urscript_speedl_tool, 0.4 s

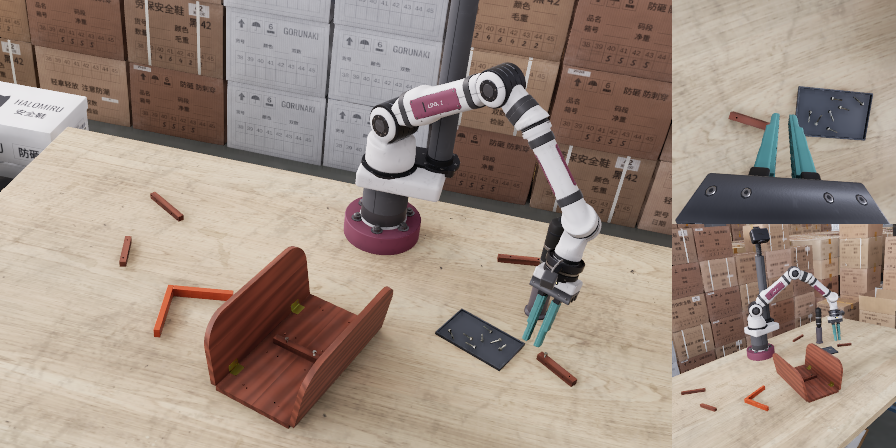R 448 1130 1223, -19 96 -20, -77 -2 63, 13. Camera 1195, 4 59 81, 100 -7 0

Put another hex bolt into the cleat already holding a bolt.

speedl(in_tool([0.004, 0.082, 0.030, 0.04, -0.88, -0.08]), a=5)
rq_move(214)
